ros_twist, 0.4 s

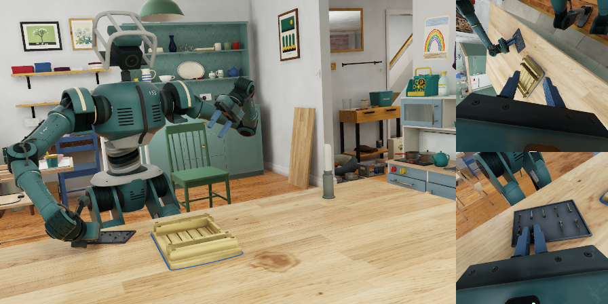R 361 -305 18, -64 59 -50, 68 74 0, 10. L 374 173 290, 0 -70 -71, 0 71 -70, 48. Base. Camera 1581 -668 447, -79 58 -16, 60 80 -8

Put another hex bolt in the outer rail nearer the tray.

right_twist: {linear: {x: 0.001, y: 0.000, z: 0.001}, angular: {x: 0.01, y: 0.00, z: 0.00}}
right_gripper: {position: 0.000}
left_twist: {linear: {x: 0.000, y: 0.000, z: 0.000}, angular: {x: 0.00, y: 0.00, z: 0.00}}
left_gripper: {position: 0.048}
cmd_vel: {linear: {x: 0.000, y: 0.000}, angular: {z: 0.000}}
